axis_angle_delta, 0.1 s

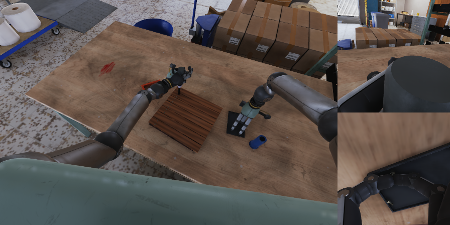R 591 -354 4, -1 1 -100, -90 44 2, 0, tips 0 -9 128, 23 96 135, 0 6 130, -23 97 134. L 762 -17 192, 77 -64 3, -64 -77 2, 0, tips 0 1 138, 23 31 53, 0 17 77, -23 34 48. Base. Camera 121 8 767, 51 7 -86, 14 -99 0

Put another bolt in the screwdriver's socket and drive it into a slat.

right position: 0.1 -0.1 -0.3; rotation: -0.42 -0.91 0.02 0.7; thumb: 0.0 0.3 -0.2; index: 0.0 -0.7 0.5; middle: 0.0 -0.4 -0.2; ring: 0.0 -0.7 0.5
left position: -0.1 0.0 -0.6; rotation: -0.60 -0.80 0.01 0.6; thumb: 0.0 -1.3 -0.5; index: -0.2 -4.1 -3.3; middle: 0.2 -2.7 -5.8; ring: 0.2 -4.6 -2.9
base: 0.0 0.0 0.0
